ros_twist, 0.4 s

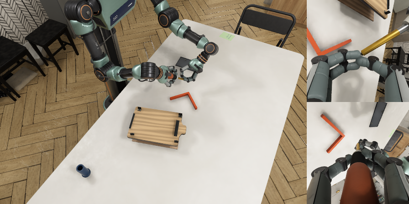R 507 -119 233, 23 65 -72, -31 75 58, 18, tips 0 -18 145, 12 15 145, -12 18 146. L 533 -37 143, -38 -61 -69, -74 -25 63, 0, tips 0 5 129, 12 -4 130, -12 -3 130. Base. Camera 829 -781 1088, -32 45 -83, 86 52 -5

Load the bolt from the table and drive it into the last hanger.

right_twist: {linear: {x: 0.004, y: 0.002, z: -0.005}, angular: {x: -0.13, y: -0.31, z: 0.36}}
right_gripper: {position: 0.003}
right_thumb: {thumb_x: 0.000, thumb_y: 0.000, thumb_z: 0.000}
right_index: {index_x: 0.000, index_y: 0.000, index_z: 0.000}
right_middle: {middle_x: 0.000, middle_y: 0.000, middle_z: 0.000}
left_twist: {linear: {x: -0.001, y: -0.001, z: 0.000}, angular: {x: 0.00, y: 0.00, z: 0.00}}
left_gripper: {position: 0.000}
left_thumb: {thumb_x: 0.000, thumb_y: 0.003, thumb_z: 0.003}
left_index: {index_x: 0.000, index_y: 0.000, index_z: 0.000}
left_middle: {middle_x: 0.000, middle_y: 0.000, middle_z: 0.002}
cmd_vel: {linear: {x: 0.000, y: 0.000}, angular: {z: 0.000}}
